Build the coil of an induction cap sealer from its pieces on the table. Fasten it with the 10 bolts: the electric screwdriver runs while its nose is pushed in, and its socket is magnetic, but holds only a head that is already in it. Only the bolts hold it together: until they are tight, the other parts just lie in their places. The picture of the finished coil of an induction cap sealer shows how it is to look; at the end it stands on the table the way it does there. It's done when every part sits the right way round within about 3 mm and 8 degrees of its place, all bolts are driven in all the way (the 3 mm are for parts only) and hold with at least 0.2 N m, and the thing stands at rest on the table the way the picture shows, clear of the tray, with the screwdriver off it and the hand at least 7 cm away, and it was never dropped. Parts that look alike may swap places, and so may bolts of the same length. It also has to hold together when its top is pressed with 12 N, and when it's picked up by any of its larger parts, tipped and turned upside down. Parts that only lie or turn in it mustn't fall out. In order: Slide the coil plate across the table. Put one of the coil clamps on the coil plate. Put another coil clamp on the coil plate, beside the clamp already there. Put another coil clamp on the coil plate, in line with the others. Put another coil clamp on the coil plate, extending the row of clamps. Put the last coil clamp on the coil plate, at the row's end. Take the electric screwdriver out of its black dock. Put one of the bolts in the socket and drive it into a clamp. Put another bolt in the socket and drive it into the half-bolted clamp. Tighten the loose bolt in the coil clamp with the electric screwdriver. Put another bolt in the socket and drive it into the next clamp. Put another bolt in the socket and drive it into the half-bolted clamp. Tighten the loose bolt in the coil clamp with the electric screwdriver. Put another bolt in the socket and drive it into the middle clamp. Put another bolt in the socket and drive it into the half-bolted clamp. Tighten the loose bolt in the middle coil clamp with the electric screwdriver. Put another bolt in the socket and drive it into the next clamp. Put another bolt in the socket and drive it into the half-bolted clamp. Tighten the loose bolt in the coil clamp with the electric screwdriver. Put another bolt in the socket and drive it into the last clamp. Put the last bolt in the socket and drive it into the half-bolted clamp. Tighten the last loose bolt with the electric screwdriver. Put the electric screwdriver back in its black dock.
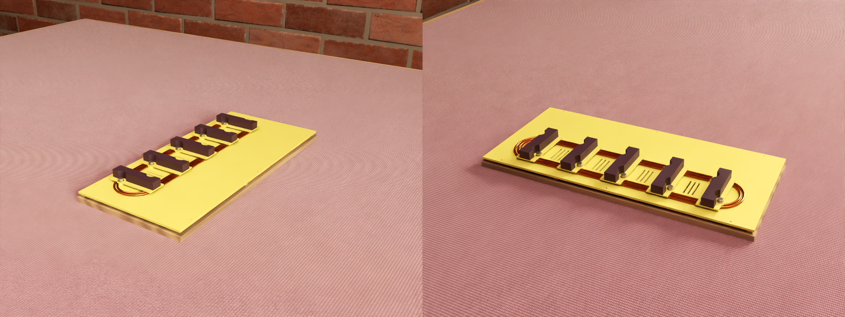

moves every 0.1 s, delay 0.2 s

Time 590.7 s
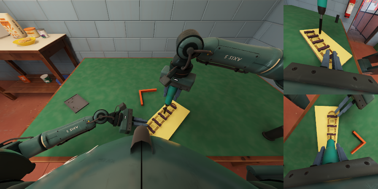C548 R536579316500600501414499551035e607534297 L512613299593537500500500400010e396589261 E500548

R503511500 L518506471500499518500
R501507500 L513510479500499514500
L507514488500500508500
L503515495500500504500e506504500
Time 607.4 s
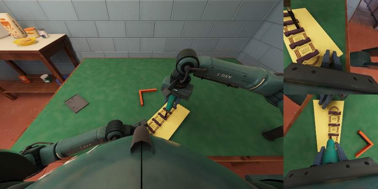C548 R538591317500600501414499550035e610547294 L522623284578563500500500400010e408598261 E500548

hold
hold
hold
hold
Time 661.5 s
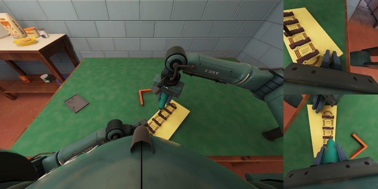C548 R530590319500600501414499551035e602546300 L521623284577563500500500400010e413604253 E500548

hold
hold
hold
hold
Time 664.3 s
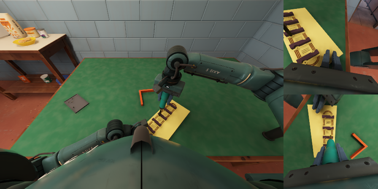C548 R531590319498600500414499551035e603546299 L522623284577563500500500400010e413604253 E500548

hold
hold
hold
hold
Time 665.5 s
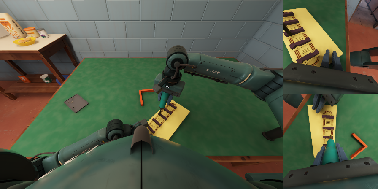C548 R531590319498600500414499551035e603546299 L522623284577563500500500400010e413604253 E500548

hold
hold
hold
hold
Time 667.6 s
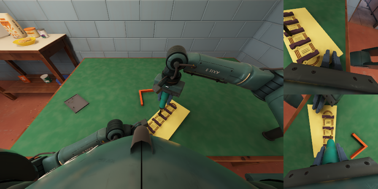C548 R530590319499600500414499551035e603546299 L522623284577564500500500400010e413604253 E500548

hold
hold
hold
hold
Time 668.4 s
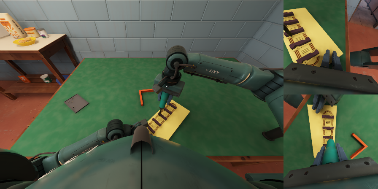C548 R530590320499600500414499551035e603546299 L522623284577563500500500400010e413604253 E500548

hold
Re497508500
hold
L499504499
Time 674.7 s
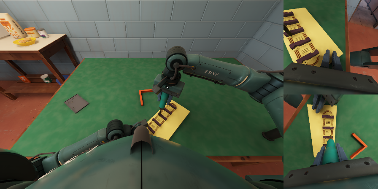C548 R530590319499600500414499551035e602548299 L522623284577564500500500400010e413604253 E500548

hold
hold
hold
hold
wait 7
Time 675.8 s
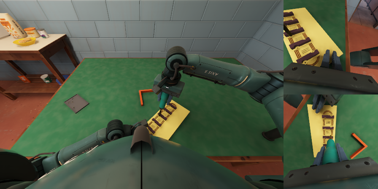C548 R530590319499600500414499551035e602548299 L522623284577564500500500400010e413604253 E500548

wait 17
R500499500
R500500500
R500501500
R500502500
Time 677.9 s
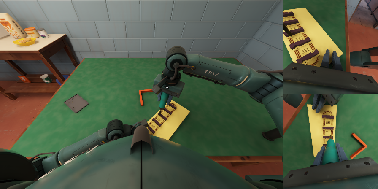C548 R530590319499600500414499551035e602548299 L522623284577564500500500400010e413604253 E500548

hold
hold
hold
hold
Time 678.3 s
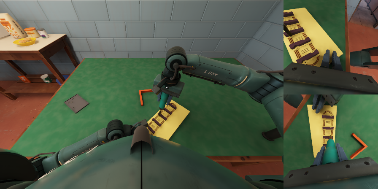C548 R530590319499600500414499551035e602548299 L522623284577564500500500400010e413604253 E500548

hold
hold
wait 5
Re499506500
hold
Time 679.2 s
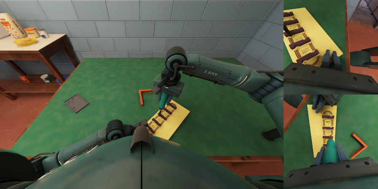C548 R530590319499600500414499551035e602548299 L522623284577563500500500400010e413604253 E500548

hold
hold
hold
hold
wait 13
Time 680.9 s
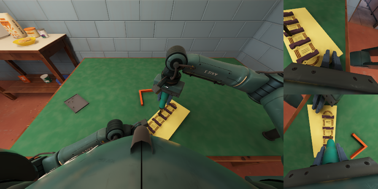C548 R525592319499600500413499549035e597551300 L517624284577564501501500400010e408606252 E500548

hold
hold
hold
hold
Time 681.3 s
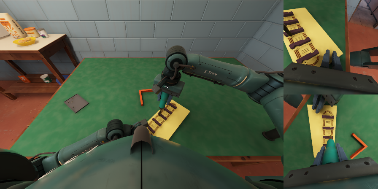C548 R525592319499600500413499549035e597551300 L517624284577564501501500400010e408606252 E500548

hold
hold
hold
hold
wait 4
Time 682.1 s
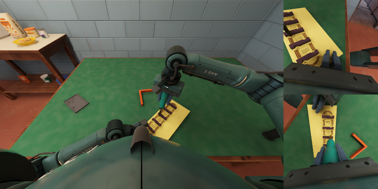C548 R525592319499600500413499549035e597551300 L517624284577564501501500400010e408606252 E500548

hold
hold
hold
hold
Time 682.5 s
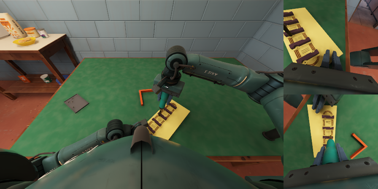C548 R525592319499600500413499549035e597551300 L517624284577564501501500400010e408606252 E500548

hold
hold
hold
hold
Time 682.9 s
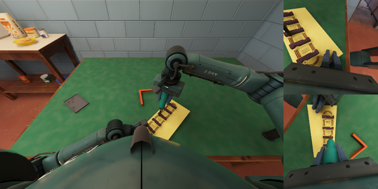C548 R525592319499600500413499549035e597551300 L517624284577564501501500400010e408606252 E500548

hold
R501504501
R501505501
R501505501
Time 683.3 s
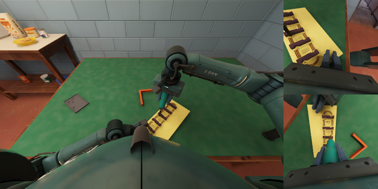C548 R525592319499600500413499549035e597551300 L517624284577564501501500400010e408606252 E500548

R501506500
hold
L500504500
R501505501
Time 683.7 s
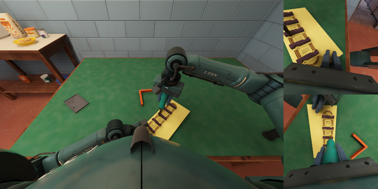C548 R525593319499600500413499549035e597552300 L517624284577564501501500400010e408606252 E500548

L499503500
R501505501
L500504500
R501506501
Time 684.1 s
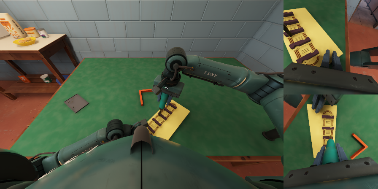C548 R525593319499600500413499549035e597552300 L517624284577563501501500400010e408606252 E500548

L500503500
hold
hold
hold
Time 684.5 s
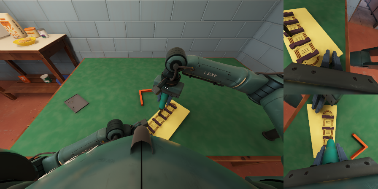C548 R525593320499600500413499549035e597552300 L517624284577563501501500400010e408606252 E500548

hold
hold
R501506500
hold
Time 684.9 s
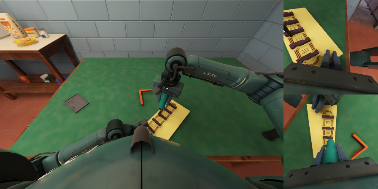C548 R525593320499600500413499549035e597552300 L517624284577563501501500400010e408606252 E500548

hold
L500504500
hold
hold
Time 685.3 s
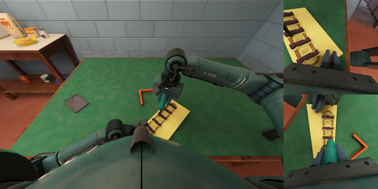C548 R525593319499600500413499549035e597552300 L517624284577564501501500400010e408606252 E500548

R501506501
hold
hold
hold
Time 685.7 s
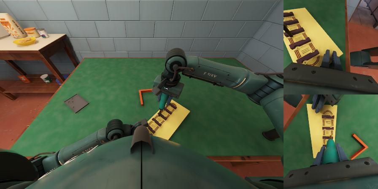C548 R525593319499600500412499548035e597552300 L517624284577563501501500400010e408606252 E500548

hold
hold
hold
hold
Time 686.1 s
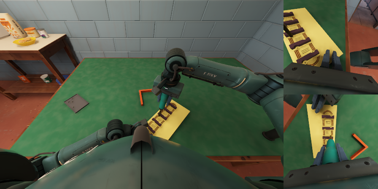C548 R525593320499600500413499549035e597552300 L517624284577563501501500400010e408606252 E500548

hold
hold
hold
R501501501
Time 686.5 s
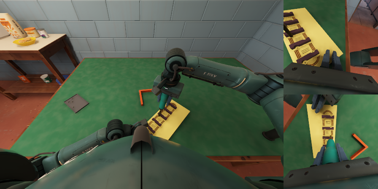C548 R525593320499600500413499549035e597552300 L517624284577563501501500400010e408606252 E500548

R501494501501500499500e500489502
R503490499501500498500
R508488498 L499503499
R514490496
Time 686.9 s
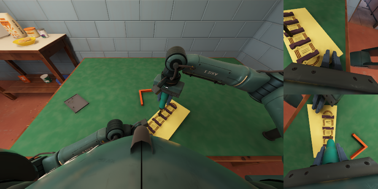C548 R525592319499600500413499549035e597550300 L517624284577563501501500400010e408606252 E500548

R519496495
R516500495
R511501496
R506500498
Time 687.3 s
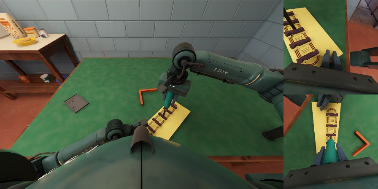C548 R531589318501600501413500549035e601548298 L517624284577564501501500400010e408606251 E500548

L500504500
hold
hold
hold
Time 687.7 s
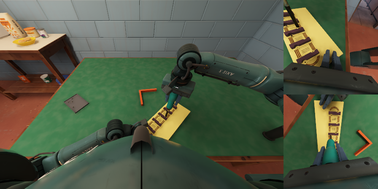C548 R533589317501600501413500549035e604548296 L517624284577563501501500400010e408606252 E500548

hold
L499503499
hold
hold
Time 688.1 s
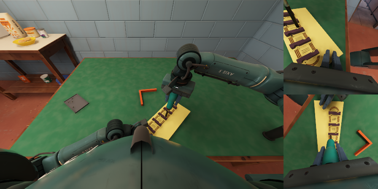C548 R533589317501600501413500549035e604548296 L517624284577563501501500400010e408606252 E500548

hold
hold
hold
hold
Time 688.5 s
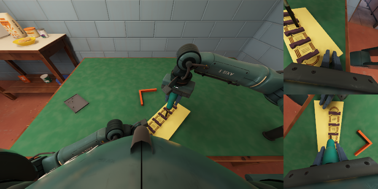C548 R533589317501600501413500549035e604548296 L516624284577564501501500400010e408606251 E500548

hold
hold
hold
hold
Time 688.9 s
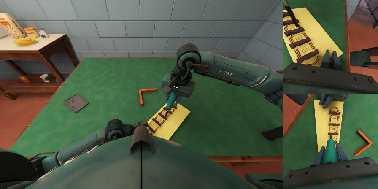C548 R533589317501600501413500549035e604548296 L516624284577564501501500400010e408606251 E500548

hold
hold
hold
hold
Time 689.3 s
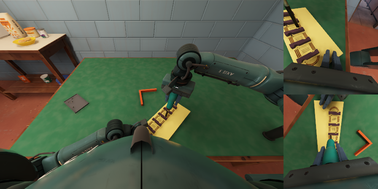C548 R533589317501600501413500549035e604548296 L516624284577564501501500400010e408606251 E500548

hold
hold
hold
hold
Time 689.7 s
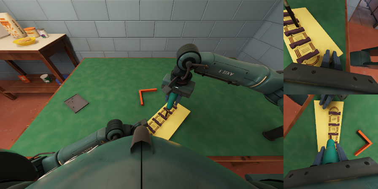C548 R533589317501600501413500549035e604548296 L516624284577564501501500400010e408606251 E500548

hold
hold
hold
hold
